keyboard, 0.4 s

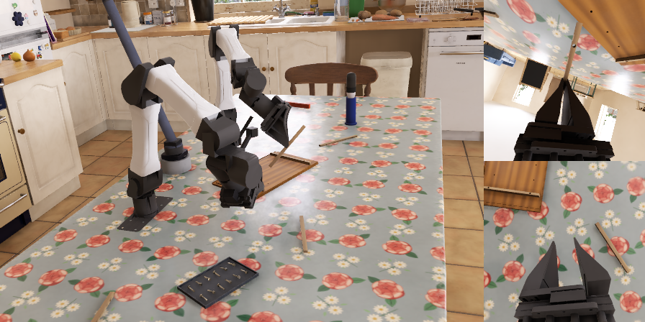R -5 528 1117, 34 80 49, 89 -12 -43, 34. L 90 508 1348, 71 62 -33, 29 18 94, 5. Camera 1389, -3 38 92, 100 7 0

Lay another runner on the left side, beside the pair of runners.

R> a54 f10 s68 k14 q1 l3 x1 L> r7 w36 i11 e6 j6 x3
